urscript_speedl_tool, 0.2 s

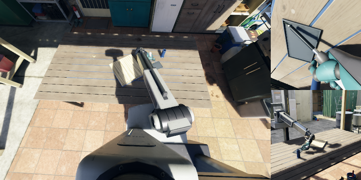R 236 824 713, 100 -2 4, 1 98 20, 0, tips 35 65 102, 18 32 74, 5 29 74, -8 26 68, -20 27 68. Base. Camera 884, 0 93 36, 100 0 0

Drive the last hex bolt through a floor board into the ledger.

speedl(in_tool([0.004, -0.018, 0.003, 0.34, 0.04, 0.01]), a=5)
rq_move(255)
set_thumb([0.000, 0.000, 0.000])
set_index([0.000, 0.000, 0.000])
set_middle([0.000, 0.000, 0.000])
set_ring([0.000, 0.000, 0.000])
set_little([0.000, 0.000, 0.000])
set_base([0.000, 0.000, 0.00])
